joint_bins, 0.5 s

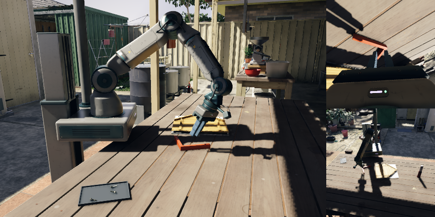R joints -12 49 -37 104 25 64 7, 454 -116 79, -44 7 -90, -64 -73 25, 20. Torso joints 504. Base. Camera 339 -1122 451, -2 97 -25, 100 2 -1

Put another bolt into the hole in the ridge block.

175 137 127 124 112 143 72 47 128 128 128 128
